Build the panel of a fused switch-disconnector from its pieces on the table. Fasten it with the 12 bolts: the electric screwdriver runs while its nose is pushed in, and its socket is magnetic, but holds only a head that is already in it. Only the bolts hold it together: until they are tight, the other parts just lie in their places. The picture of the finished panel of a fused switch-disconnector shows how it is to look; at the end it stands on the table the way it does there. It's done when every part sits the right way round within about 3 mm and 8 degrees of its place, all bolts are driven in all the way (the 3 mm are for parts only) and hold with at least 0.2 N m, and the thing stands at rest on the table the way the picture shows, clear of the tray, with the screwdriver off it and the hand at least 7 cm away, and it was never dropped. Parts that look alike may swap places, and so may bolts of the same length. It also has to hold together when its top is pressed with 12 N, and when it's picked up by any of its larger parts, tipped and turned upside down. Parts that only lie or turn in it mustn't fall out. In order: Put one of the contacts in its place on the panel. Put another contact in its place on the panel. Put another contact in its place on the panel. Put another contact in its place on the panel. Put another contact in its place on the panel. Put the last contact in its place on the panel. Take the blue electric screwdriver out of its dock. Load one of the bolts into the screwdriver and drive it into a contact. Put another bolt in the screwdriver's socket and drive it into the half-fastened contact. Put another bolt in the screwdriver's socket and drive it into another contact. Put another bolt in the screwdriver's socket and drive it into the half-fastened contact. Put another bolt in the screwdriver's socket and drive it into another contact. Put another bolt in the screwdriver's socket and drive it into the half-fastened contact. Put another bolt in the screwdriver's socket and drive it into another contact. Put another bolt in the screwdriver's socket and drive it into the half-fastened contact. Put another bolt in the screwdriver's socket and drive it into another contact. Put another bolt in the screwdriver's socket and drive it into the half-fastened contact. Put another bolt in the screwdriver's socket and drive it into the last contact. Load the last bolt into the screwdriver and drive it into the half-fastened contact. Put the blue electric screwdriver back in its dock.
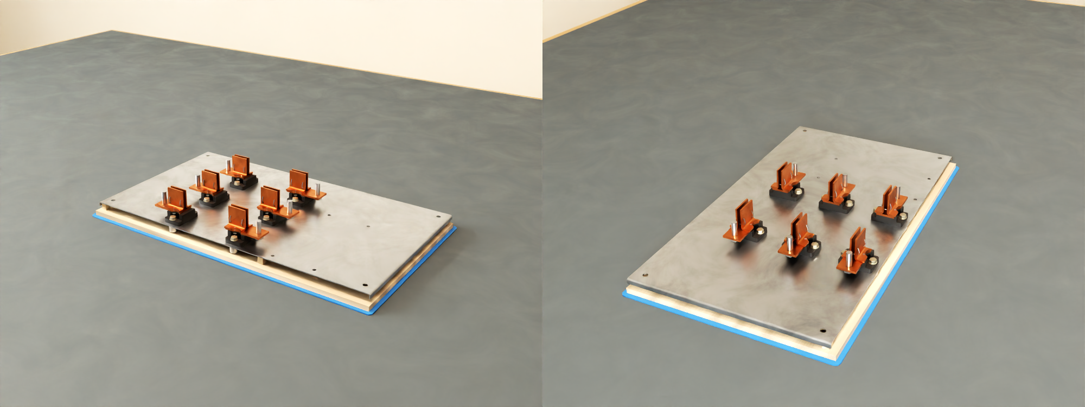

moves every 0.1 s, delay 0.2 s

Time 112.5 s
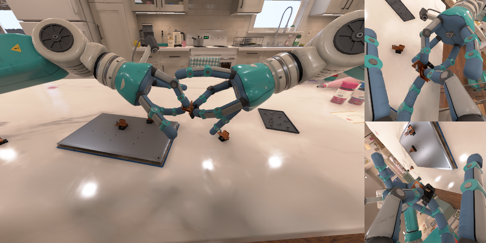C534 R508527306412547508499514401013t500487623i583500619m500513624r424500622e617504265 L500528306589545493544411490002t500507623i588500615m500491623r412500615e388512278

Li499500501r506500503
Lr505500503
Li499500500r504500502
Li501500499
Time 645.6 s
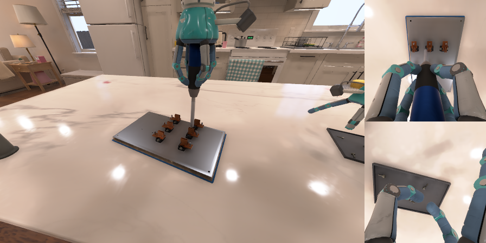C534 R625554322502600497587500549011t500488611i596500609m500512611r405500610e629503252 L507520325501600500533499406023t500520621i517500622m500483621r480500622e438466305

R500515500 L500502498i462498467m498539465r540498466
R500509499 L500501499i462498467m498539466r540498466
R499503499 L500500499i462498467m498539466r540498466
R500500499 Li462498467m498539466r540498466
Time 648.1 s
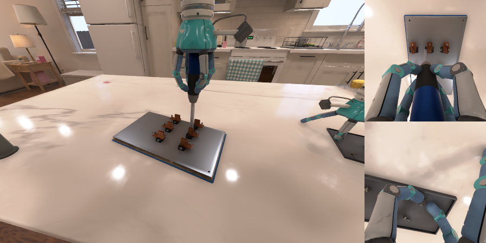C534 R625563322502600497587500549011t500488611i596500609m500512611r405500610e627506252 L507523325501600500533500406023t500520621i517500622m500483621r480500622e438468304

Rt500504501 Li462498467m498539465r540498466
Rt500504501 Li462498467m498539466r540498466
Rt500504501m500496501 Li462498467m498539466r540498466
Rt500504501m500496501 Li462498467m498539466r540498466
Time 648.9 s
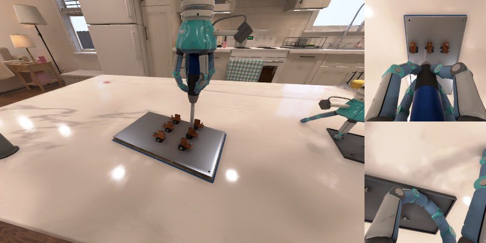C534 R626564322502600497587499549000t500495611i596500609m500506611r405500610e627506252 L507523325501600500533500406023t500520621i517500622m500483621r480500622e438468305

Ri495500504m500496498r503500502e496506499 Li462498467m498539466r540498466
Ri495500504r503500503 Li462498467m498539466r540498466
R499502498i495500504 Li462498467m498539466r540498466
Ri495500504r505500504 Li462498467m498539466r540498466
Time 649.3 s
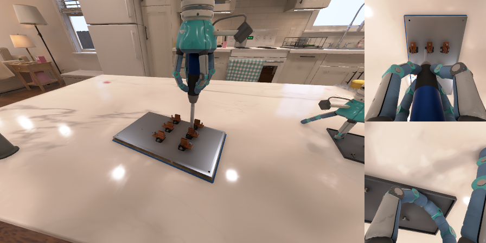C534 R626564322502600497587499549000t500494610i593500611m500506610r407500611e626508252 L507523325501600500533499406023t500520621i517500622m500483621r480500622e438468305

L500498499i462498467m498539466r540498466
Ri495500504r504500503 L500499500i462498467m498539466r540498466
R499503498 L500499500i462498467m498539466r540498466
R499504498r504500503 L500499499i462498468m498539466r540498466
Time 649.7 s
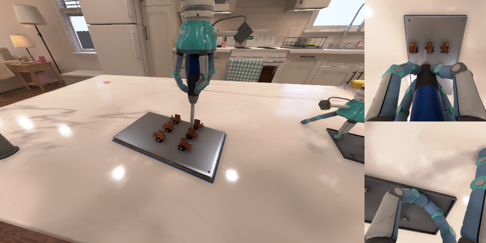C534 R625564322502600497587499549000t500494610i593500611m500506610r407500611e626508252 L507524325501600500533499406023t500520621i517500622m500483621r480500622e438468305

Rr505500504 L500499499i462498468m498539466r540498466
Li462498467m498539466r540498466
L501499500i462498467m498539466r540498466
R500503498 Li462498467m498539466r540498466
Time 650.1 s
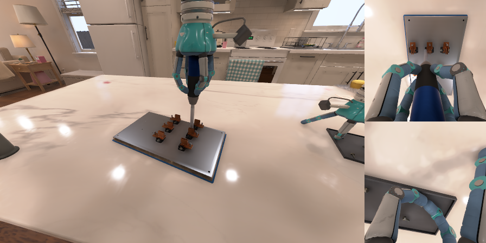C534 R626564322502600497587499549000t500494610i593500611m500506610r407500611e626508252 L507524325501600500533499406023t500520621i517500622m500483621r480500622e438469305

R500500498r504500503 Li462497468m498539466r540498466
R499497498 L500498500i462497468m498539466r540498466
R499495498m500496497 Li462497468m498539466r540498466
R499493499t500504498m500495496r505500504 Li462497467m498539466r540498466
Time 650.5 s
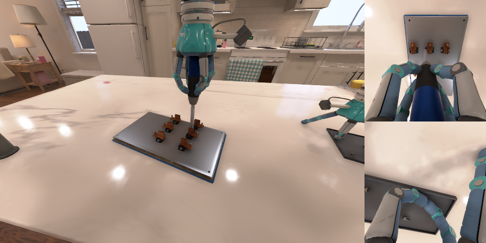C534 R626564322502600497587499549000t500494610i592500612m500506610r408500612e626508252 L508524325501600500533499406023t500520621i517500622m500483621r480500622e438469305

Rt500504497i496500503m500494495r505500504 Li462497467m498539466r540498466
R500496500t500505497i495500503m500493495r505500504 Li462497468m498539466r540498466
Ri495500503r503500502 Li462497468m498539466r540498466
Ri495500503 Li462497468m498539466r540498466
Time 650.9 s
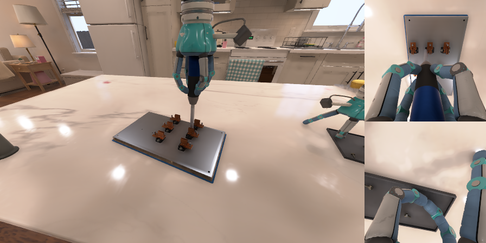C534 R625562322502600497587500549000t500495610i587500616m500506610r413500616e626507252 L507524325501600500533499406023t500520621i517500622m500483621r480500622e438469304

Ri494500503m500492494 Li462497468m498539466r540498466
R500498499 Li462497468m498539466r540498466
Ri495500503 Li462497468m498539466r540498466
Ri494500503r499500499 Li462497468m498539466r540498466
Li462497468m498539466r540498466
Ri496500502 Li462497468m498539466r540498466
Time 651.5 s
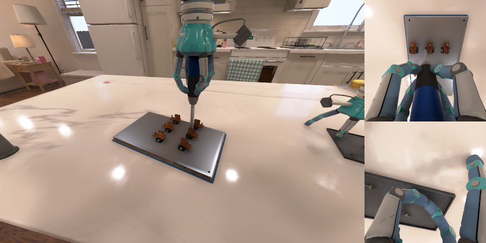C534 R625562322502600497587500549000t500495611i581500619m500506611r416500618e626507252 L507524325501600500533499406023t500520621i517500622m500483621r480500622e438469304

Ri496500502 Li462497468m498539466r540498466
Rr497500498 Li462497468m498539466r540498466
Li462497468m498539466r540498466
Li462497468m498539466r540498466
Li462497468m498539466r540498466
Li462497468m498539466r540498466
Li462497468m498539466r540498466
Li462497468m498539466r540498466
Li462497468m498539466r540498466
Li462497468m498539466r540498466
Li462497468m498539466r540498466
Li462497468m498539466r540498466
Li462497468m498539466r540498466
Li462497468m498539466r540498466
Li462497468m498539466r540498466
L500499499i462497468m498539466r540498466
L500500499i462497468m498539466r540498466
L500501499i462497468m498539466r540498466
L500502499i462497468m498539466r540498466
L500503499i462497468m498539466r540498466
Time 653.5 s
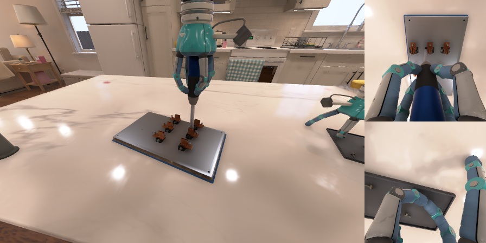C534 R625562322502600497587499549000t500495611i580500620m500506611r419500620e626507252 L507524325501600500533499406023t500520621i517500622m500483621r480500622e438469305

Li462497468m498539466r540498466
Li462497468m498539466r540498466
Li462497468m498539466r540498466
Li462497468m498539466r540498466
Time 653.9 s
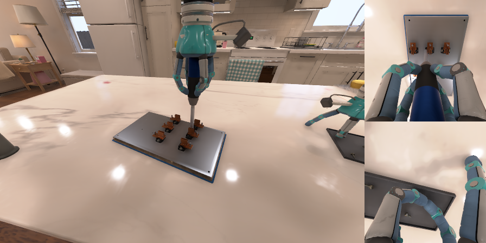C534 R625562322502600497587499549000t500495611i580500620m500506611r419500620e626507252 L507525325501600500533499406023t500520621i517500622m500483621r480500622e438469305

Li462497468m498539466r540498466
Li462497468m498539466r540498466
Li462497468m498539466r540498466
Li462497468m498539466r540498466
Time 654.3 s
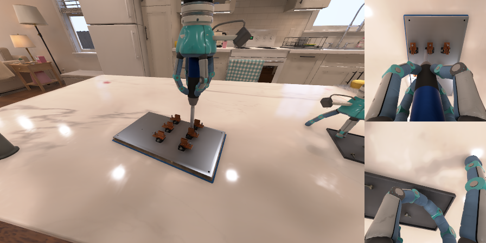C534 R625562322502600497587500549000t500495611i580500620m500506611r418500620e626507252 L507525325501600500533499406023t500520621i517500622m500483621r480500622e438469305

L500502499i462497468m498539466r540498466
Li462497468m498539466r540498466
Li462497468m498539466r540498466
Li462497468m498539466r540498466
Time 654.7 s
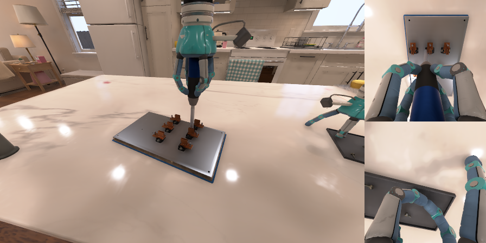C534 R625562322502600497587500549000t500495611i580500620m500506611r418500620e626507252 L508525325501600500533500406023t500520621i517500622m500483621r480500622e438469305

Li462497468m498539466r540498466
Li462497468m498539466r540498466
Li462497468m498539466r540498466
Li462497468m498539466r540498466
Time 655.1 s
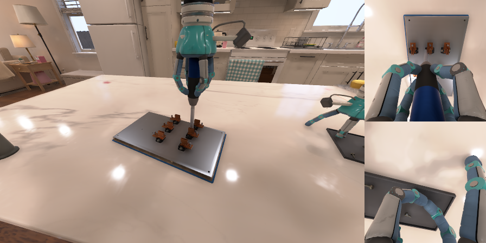C534 R625562322502600497587500549000t500495611i580500620m500506611r418500620e626507252 L508525325501600500533500406023t500520621i517500622m500483621r480500622e438469305

Li462497468m498539466r540498466
Li462497468m498539466r540498466
L500502499i462497468m498539466r540498466
L500503499i462497468m498539466r540498466
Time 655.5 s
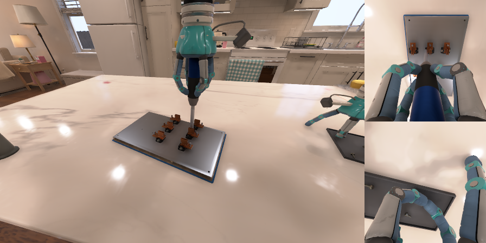C534 R625562322502600497587500549000t500495611i580500620m500506611r418500620e626507252 L508525325501600500533500406023t500520621i517500622m500483621r480500622e438469305

R500497499 Li462497468m498539466r540498466
R500496499 Li462497468m498539466r540498466
R499494500499501501500 Li462497468m498539466r540498466
R498492500i497500501 Li462497468m498539466r540498466
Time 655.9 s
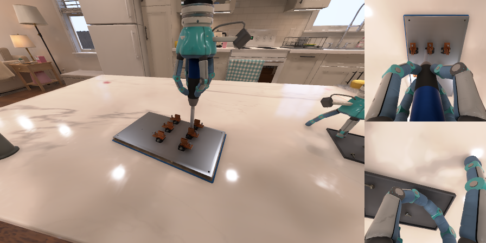C534 R625561322502600497587500549000t500495611i578500621m500506611r418500619e626507252 L508525325501600500533500406023t500520621i517500622m500483621r480500622e438469305

R497489499500502501500 L500503499i462497468m498539466r540498466
R495487498500503501500 Li462497468m498539466r540498466
R492484497500505502500 Li462497468m498539466r540498466
R489482497500506503500 Li462497468m498539466r540498466
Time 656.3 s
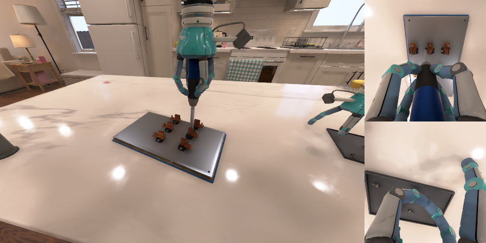C534 R623557321500600496589502545000t500495611i575500622m500506611r417500619e627506252 L508526325501600500533500406023t500520621i517500622m500483621r480500622e438469305

R486482495499505504500 L499503499i462497468m498539466r540498466
R484482494499504505500 Li462497468m498539466r540498466
R483482494499501506500 Li462497468m498539466r540498466
R482483495500497506500e506493498 Li462497468m498539466r540498466
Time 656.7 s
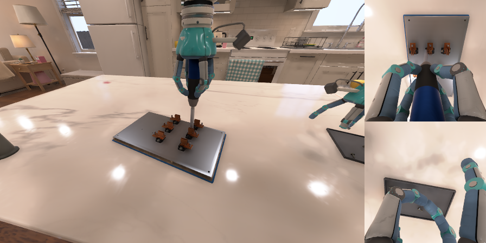C534 R618551320495600496592507539000t500495611i575500622m500506611r417500619e628506251 L507526325501600500533500406023t500520621i517500622m500483621r480500622e438469305

R482485495501493507500 Li462497468m498539466r540498466
R483487495502487508500e505494497 Li462497468m498539466r540498466
R484491494503480508500 Li462497468m498539466r540498465
R485493495504475508500 Li462497468m498539466r540498465
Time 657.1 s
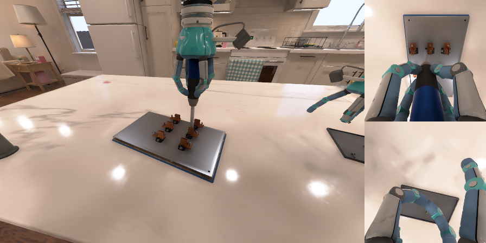C534 R610545318485599496586515549000t500495611i575500622m500506611r417500619e630503250 L507525325501600500533500406023t500520621i517500622m500483621r480500622e438469305

R486495496506471508500 L500503499i462497468m498539466r540498465
R487496496507468509500 Li462497468m498539466r540498466
R488497495508466509500 Li462497468m498539466r540498466
R488498496510465509500 Li462497468m498539466r540498466
